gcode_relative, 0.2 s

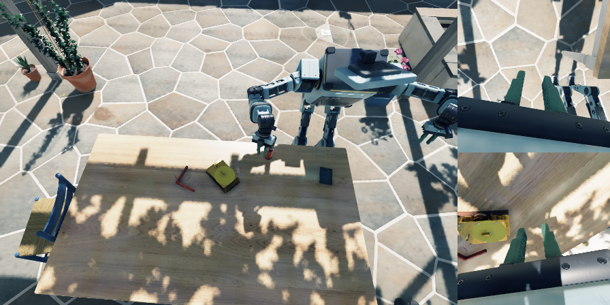R 578 -511 1017, 39 1 -92, 42 89 19, 26. L 441 395 1039, 15 0 -99, -23 -97 -3, 30. Base. Camera 1259 -648 2187, -50 -3 -86, -7 100 0

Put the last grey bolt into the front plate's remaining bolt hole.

T1 G91 G1 X1.7 Y38.3 Z6.2 A1.4 B4.6 C-4.2 S26.2
